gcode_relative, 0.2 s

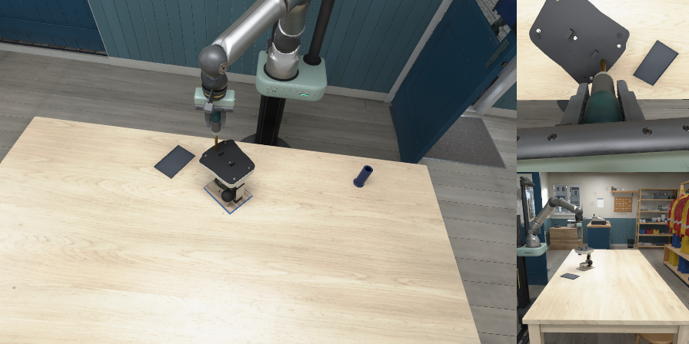R 564 -222 1101, 1 0 -100, 6 -100 0, 34. Base. Camera 1214 -108 1788, -57 4 -82, -7 99 9

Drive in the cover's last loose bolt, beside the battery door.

G91 G1 X0.5 Y-0.3 Z6.9 A0.0 B0.0 C0.0 S24.1
